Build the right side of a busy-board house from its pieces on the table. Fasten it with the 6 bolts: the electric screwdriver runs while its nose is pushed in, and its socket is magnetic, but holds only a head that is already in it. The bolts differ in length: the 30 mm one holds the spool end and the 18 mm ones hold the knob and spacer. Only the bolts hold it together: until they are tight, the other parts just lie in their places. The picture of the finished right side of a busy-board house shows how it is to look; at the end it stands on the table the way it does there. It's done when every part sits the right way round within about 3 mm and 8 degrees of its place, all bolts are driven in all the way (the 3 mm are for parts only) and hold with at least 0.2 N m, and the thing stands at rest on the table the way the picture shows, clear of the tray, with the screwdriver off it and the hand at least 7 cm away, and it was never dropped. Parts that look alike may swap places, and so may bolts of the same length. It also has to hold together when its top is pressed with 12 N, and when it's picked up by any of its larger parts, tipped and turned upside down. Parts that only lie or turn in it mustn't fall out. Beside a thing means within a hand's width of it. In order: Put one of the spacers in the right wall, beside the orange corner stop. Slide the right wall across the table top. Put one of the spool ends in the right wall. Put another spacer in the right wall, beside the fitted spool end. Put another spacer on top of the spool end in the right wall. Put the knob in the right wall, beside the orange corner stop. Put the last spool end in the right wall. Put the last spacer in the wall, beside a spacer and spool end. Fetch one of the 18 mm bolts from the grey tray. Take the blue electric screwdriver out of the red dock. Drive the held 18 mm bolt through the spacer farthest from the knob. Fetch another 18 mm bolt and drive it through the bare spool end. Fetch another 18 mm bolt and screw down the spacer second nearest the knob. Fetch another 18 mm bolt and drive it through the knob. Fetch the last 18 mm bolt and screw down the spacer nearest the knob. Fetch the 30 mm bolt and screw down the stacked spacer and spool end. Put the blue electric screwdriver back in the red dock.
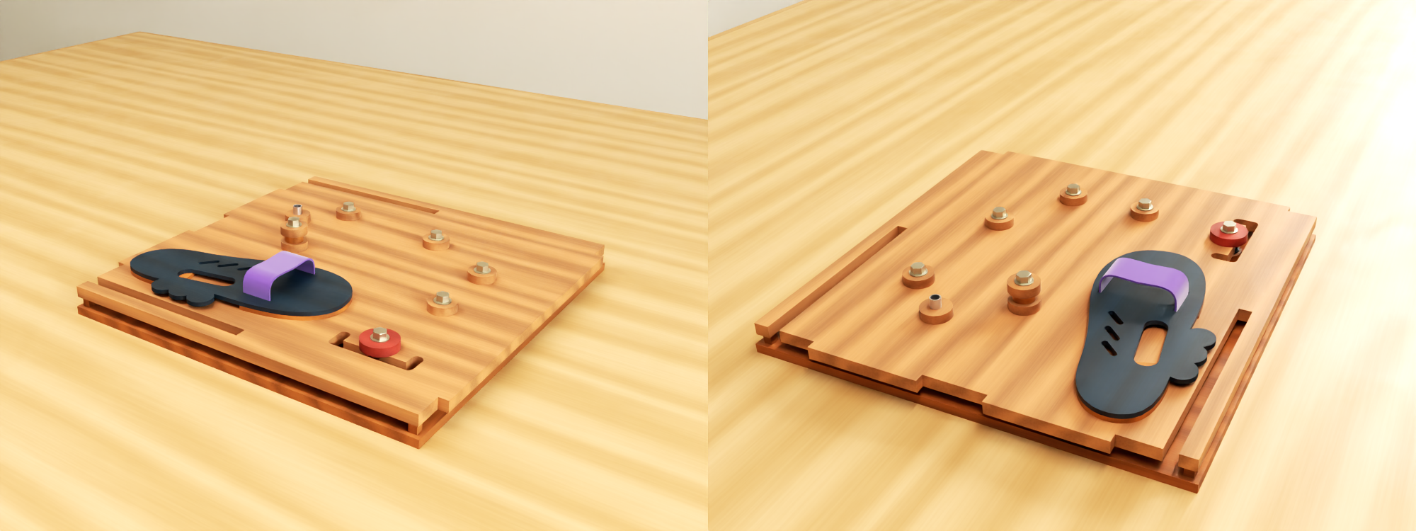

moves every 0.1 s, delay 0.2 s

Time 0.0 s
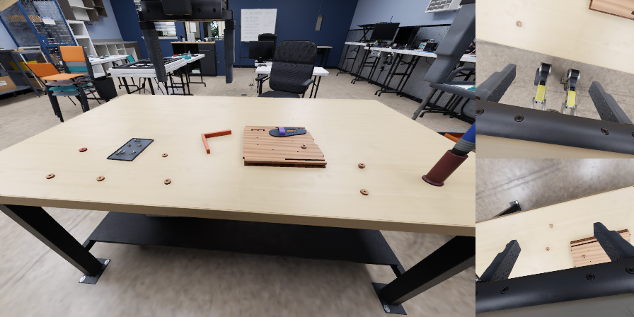C536 R576511307500600500400500507110e604478244 L481516333500600500600500492110e428494297 E504536

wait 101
R500499500 L500499500
R500495500e500495500 L500495500
R500488500e500488500 L500488500e500488500
R500481500e500480500 L500480500e500480500
R500475500e500474500 L500475500e499474500
R500471500e501470500 L500471500e499470500
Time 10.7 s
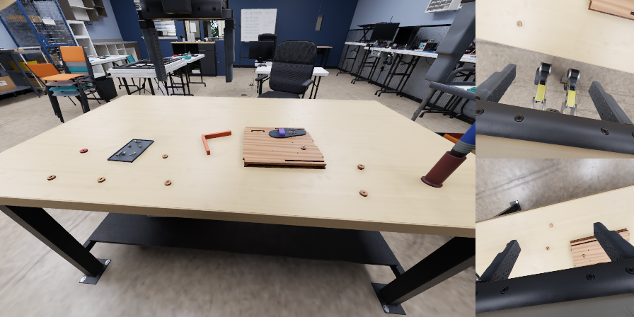C536 R576511307500600500400500507110e604478244 L481516333500600500600500492110e428494296 E504536

R500469500e502467500 L500469500e499468501
R500468500e503465500 L500468500e498467503
R500469500e505464500 L500470500e497467504
R500473500e507465501 L501473500e495469505
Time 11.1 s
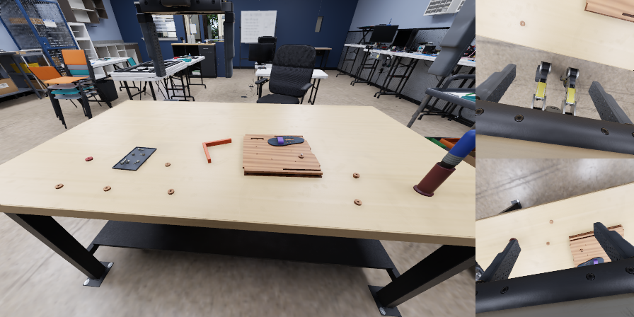C536 R576509307500600501400500507110e603477244 L481514333500600500600500492110e429492296 E504536

R500478500e509469501 L501478500e494473507
R500485500e510475501 L500485501e493480507
R500493500e509483501 L500492501e494488507
hold
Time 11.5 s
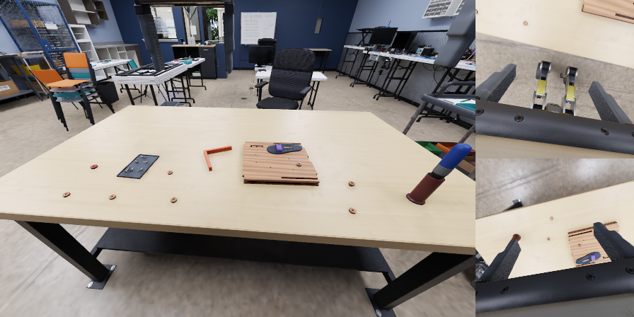C536 R576507307500600501400500507110e602476244 L481512332500600500600500492110e429490295 E504536

hold
hold
hold
hold
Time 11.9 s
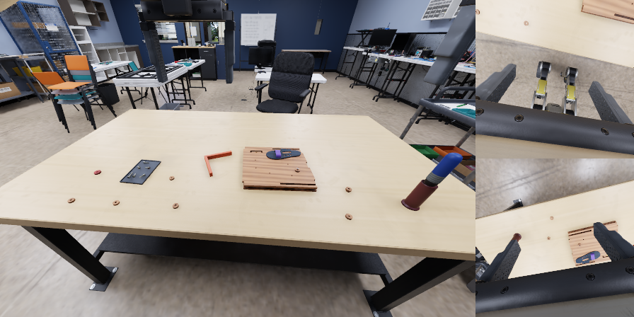C536 R576511307500600500400500507110e604478244 L481516333500600500600500492110e428494297 E504536

hold
E496502
E478514
E453529
E433541
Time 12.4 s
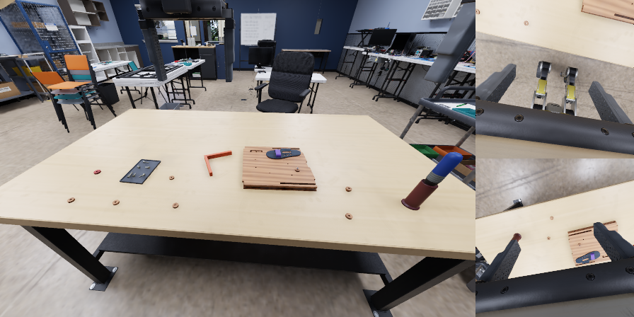C536 R576511307500600500400500507110e604478244 L481516333500600500600500493110e428493296 E504536

E434540
E455528
hold
hold
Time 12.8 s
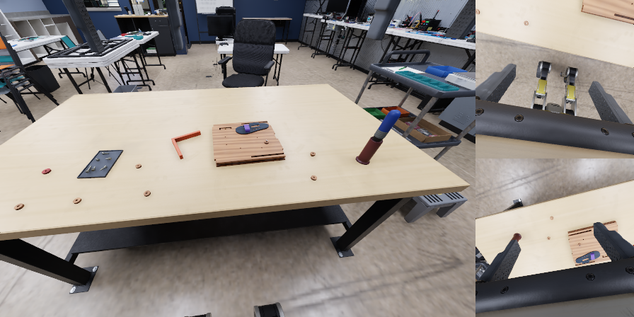C544 R557508324500600500401500485110e598475268 L458513327500600500599500515110e415491280 E491544

hold
hold
hold
hold
hold
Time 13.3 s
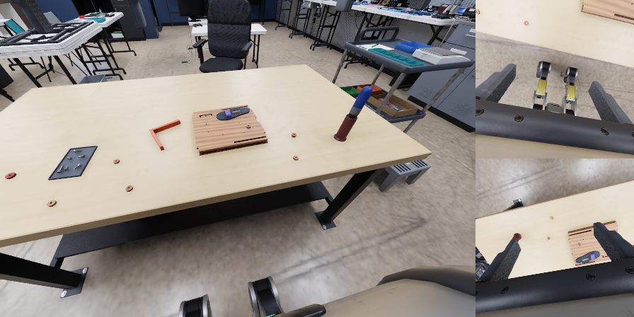C547 R549507328500600500403500477110e594474277 L451512324500600500597500523110e411490273 E487547

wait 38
E501500
E515499
E543498
E578497
E609496
E628495
E630495
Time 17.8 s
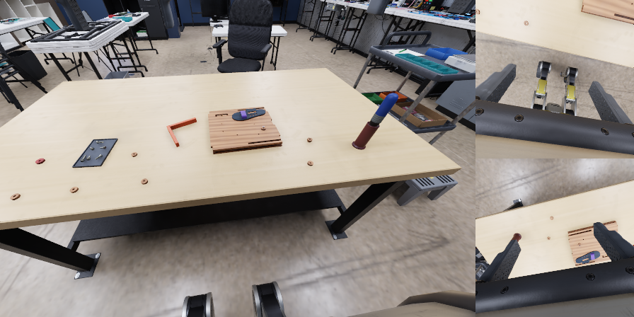C546 R563507320500600500400500491110e600474263 L464512330500600500600500509110e418490286 E495547

E616495
E587496
E552498
hold
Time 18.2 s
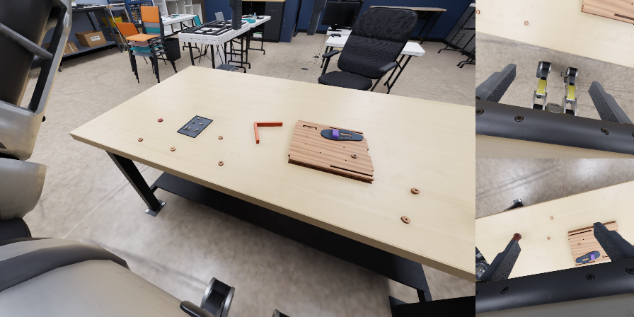C545 R599508276500600500410500543110e602475207 L520512334500600500590500457110e457490320 E526545

hold
hold
hold
hold
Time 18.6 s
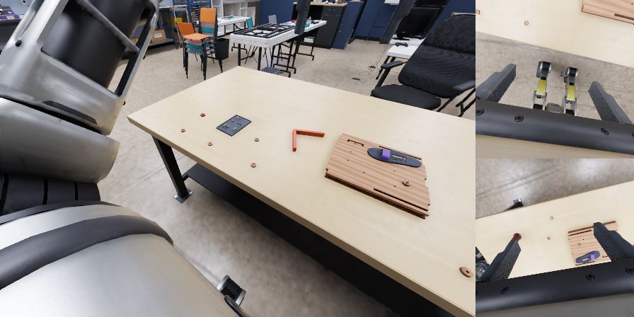C545 R606508258500600500419500558110e596475190 L538513329500600500581500441110e474490326 E536545

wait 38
E496500
E478501
E448502
E416504
E394506
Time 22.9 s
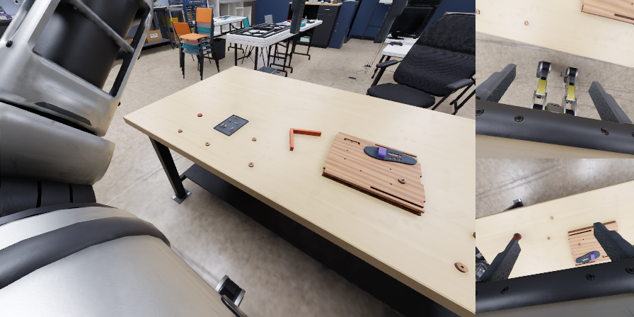C545 R605508262500600500416500555110e598475194 L534512331500600500583500445110e470490325 E534545

E390506
E406505
E438503
hold
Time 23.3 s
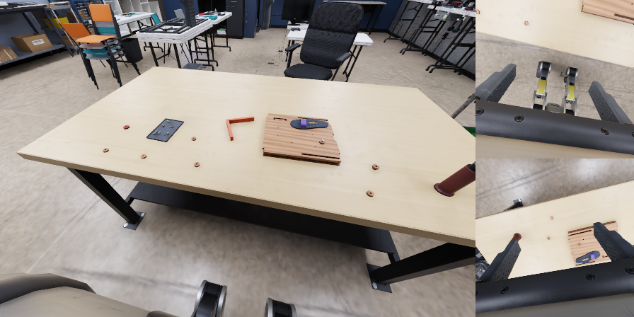C546 R582507303500600500401500516110e605474237 L490512336500600500599500484110e434490304 E509546

hold
hold
hold
hold
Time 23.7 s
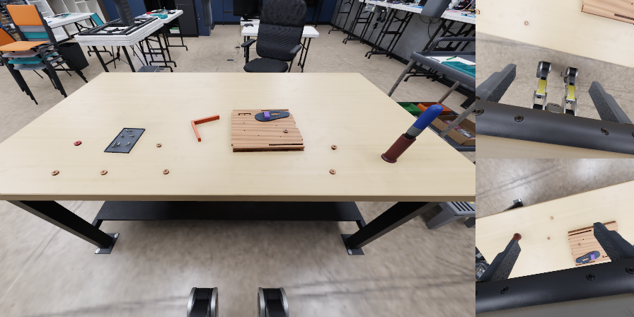C547 R570507315500600500400500500110e602474254 L473512333500600500600500500110e423490293 E500547

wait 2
R499500501 B500500503
R496500503500499500500 L496500499500499500500 B502500514
R490500507500497500500 L488500497500497500500 B505500530
R482500513500495500500 L478501495500495500500 B508500545
R477500515500494500500 L474501494500494500500e477499490 B509501558
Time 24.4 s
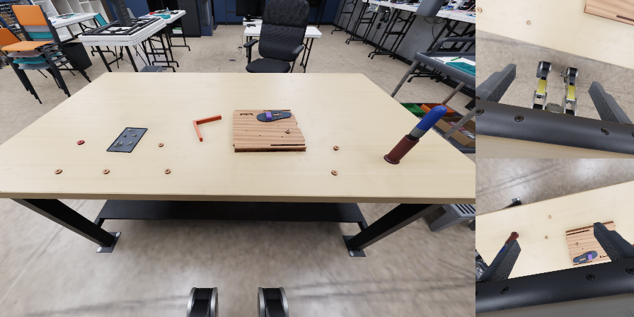C547 R569507316500600501400500499110e602474253 L472512333500600500600500501110e423490293 E500547

R479500513500494500500 L477500493500494500500 B510501566
R483500510500495500500 L482499493500495500500 B511501570
R490500507500496500500 L489500495500496500500 B511500569
B510500564
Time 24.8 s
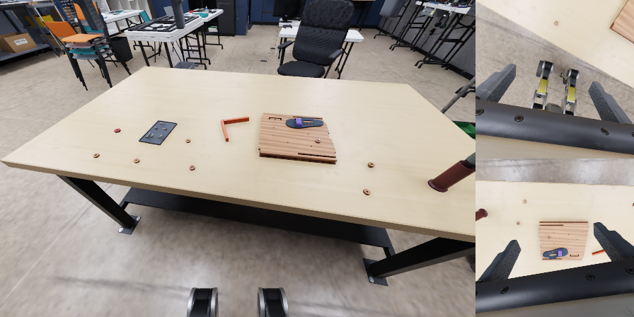C547 R561508321500600500400500490110e597472257 L463513330500600500600500510110e416490291 E500547

R503499498501501500500 L503499501500501500500 B509500555
R509500493501503500500 L510499503499503500500 B507501542
R516500490500505500500 L517500506499505500500 B504501527
R521500487500506500500 L523501507500506500500 B503500511
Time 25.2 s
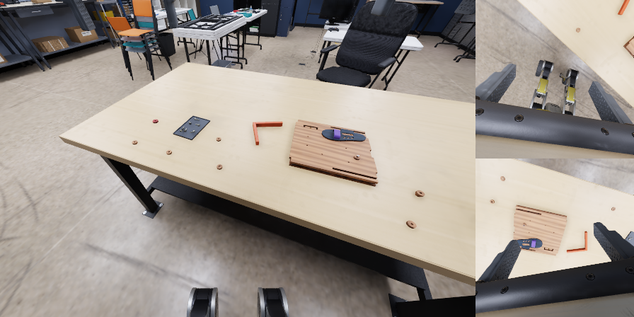C547 R560507322500600501401500489110e595472260 L462512329500600500599500511110e413491289 E500547

R523500485500506500500 L526500507501506500500 B511500501
R520500487500505500500 L523500506500505501500 B526500498
R511501495499504500500 L513501506500504500500 B541500499
R503502500499502500500 L504502505 B549500500
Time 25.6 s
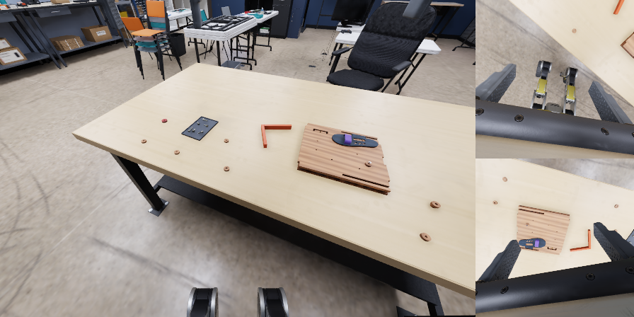C546 R568507316500600501400500497110e600474256 L471512332500600500600500503110e419490291 E500547

B549500500
B540500500
R501499499 B525500500
L501499498 B509500497
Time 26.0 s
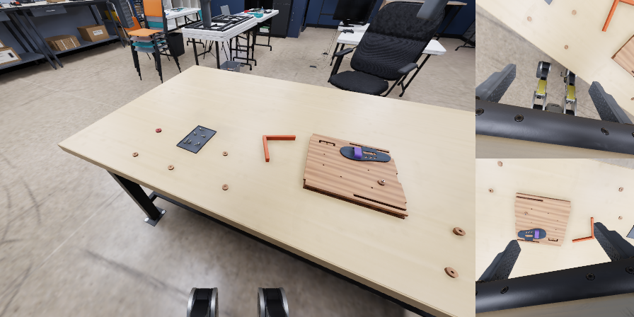C547 R570508315500600500400500500110e602474251 L473513333501600500600499500110e423490290 E500547

R503498494501501500500 L504499498500501500500 B502500487
R510499491501503500500 L512499500500503500500 B502499472
R517501488500505500500 L520500505500505501500 B506499456
R520502486499506500500 L525501506500506501500 B510500444
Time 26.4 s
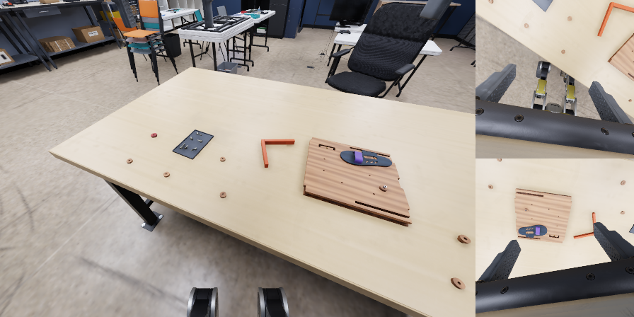C547 R571507314500600501400500501110e603475255 L475512333501600500600499499110e423490292 E500547

R518500484500506500500 L524500504500506500500 B512500435
R514499486500505500500 L518500503500505500500 B512499431
R510499490500503500500 L513501502500503500500 B511499431
L507500500 B511499435
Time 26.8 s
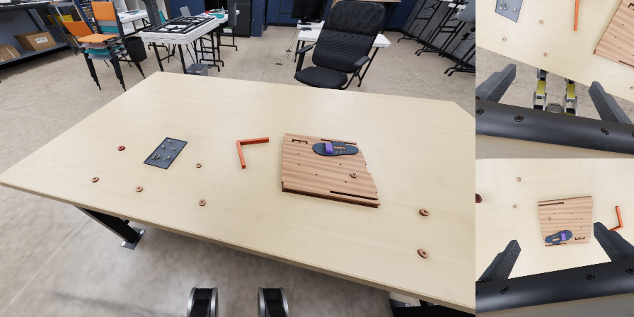C547 R578508308500600501400500509110e607478250 L484512335500600499600500491110e430489292 E500547

R498500501 L497500500 B510500444
R492500507500498500500 L489500499501498500500 B507500457
R486500512500496500500 L482500498501496500500 B504500472
R482499515500494500500 L477499496500494500500 B503500488
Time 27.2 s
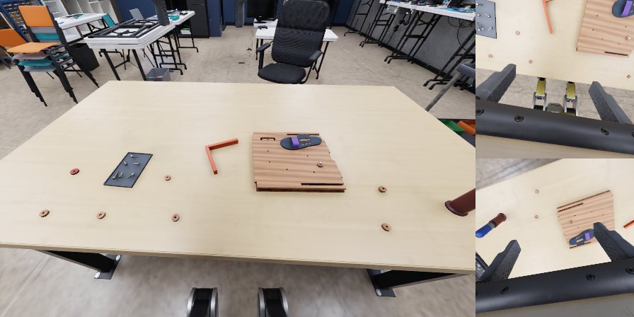C547 R580508307500600501401500511110e609479247 L485513335500600499599500489110e434489294 E500547

R480500517500493500500 L475500495500493499500 B510500498
R482500515500494500500 L477501496500494499500 B522500501
R488501511 L486501499499496500500 B531500501
R495502507499499500500 L495501501 B528500500
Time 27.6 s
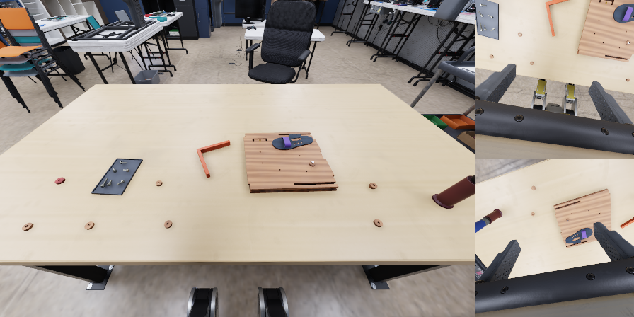C547 R572507313500600501400500502110e605476251 L476512333501600501600499498110e427490293 E500547

R499500502500499500500 L498500499 B515500500
hold
R500498496
hold
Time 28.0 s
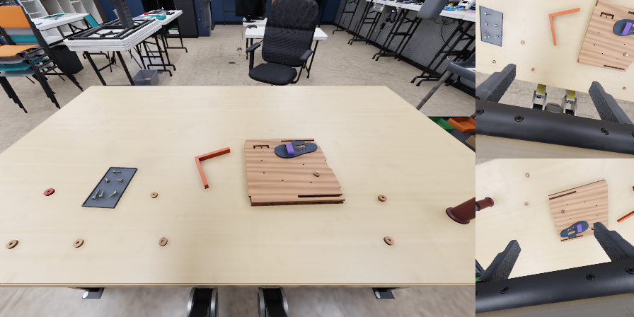C547 R570508315500600500400500499110e602474254 L473513333500600499600500500110e423490292 E500547

hold
hold
hold
hold
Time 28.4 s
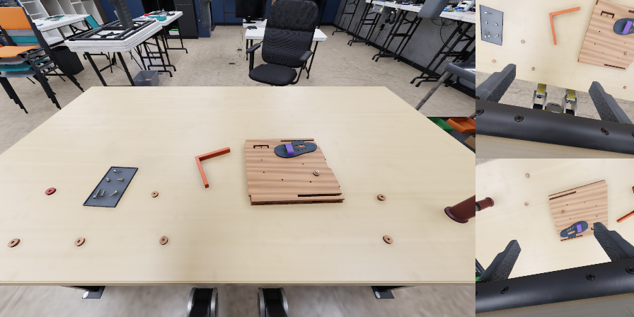C547 R570508315500600501400500499110e602474254 L473513333500600500600500500110e423490293 E500547

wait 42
R501500500
R505499499501502500500
R510497498502505501500
R515496496502507502500
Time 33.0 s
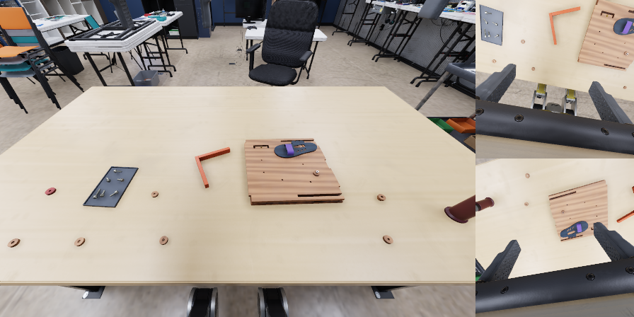C547 R570508315500600501400500499110e603475254 L473513333500600500600500500110e423490293 E500547

R520496495503509502500
R525496494504511503500
R529497492504513503500
R532498490504514504500e516513479
